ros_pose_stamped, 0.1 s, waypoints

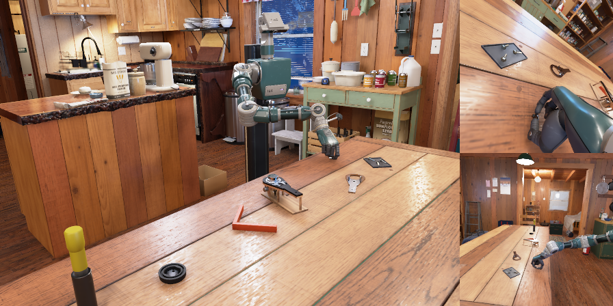R 638 -12 1, 0 0 -100, 99 -14 0, 4, tips 18 32 107, 19 59 108, 7 45 63, -11 43 56, -22 42 51. Base. Camera 1917 -1053 558, -88 38 -30, 41 91 -4
pose: {position: {x: 0.6381, y: -0.0119, z: 0.0013}, orientation: {x: -0.756, y: -0.655, z: 0.000, w: 0.001}}
gripper: {position: 0.0042}
thumb: {thumb_x: 0.0181, thumb_y: 0.0325, thumb_z: 0.1068}
index: {index_x: 0.0193, index_y: 0.0586, index_z: 0.1082}
middle: {middle_x: 0.0068, middle_y: 0.0446, middle_z: 0.0630}
ring: {ring_x: -0.0105, ring_y: 0.0432, ring_z: 0.0556}
little: {little_x: -0.0219, little_y: 0.0418, little_z: 0.0507}
base: {forward: 0.0000, left: 0.0000, turn_left: 0.000}

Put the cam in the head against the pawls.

pose: {position: {x: 0.6374, y: -0.0165, z: 0.0157}, orientation: {x: -0.756, y: -0.655, z: 0.004, w: -0.004}}
gripper: {position: 0.0000}
thumb: {thumb_x: 0.0185, thumb_y: 0.0375, thumb_z: 0.1041}
index: {index_x: 0.0202, index_y: 0.0509, index_z: 0.1041}
middle: {middle_x: 0.0068, middle_y: 0.0447, middle_z: 0.0629}
ring: {ring_x: -0.0108, ring_y: 0.0435, ring_z: 0.0555}
little: {little_x: -0.0214, little_y: 0.0418, little_z: 0.0506}
base: {forward: 0.0001, left: -0.0004, turn_left: 0.000}
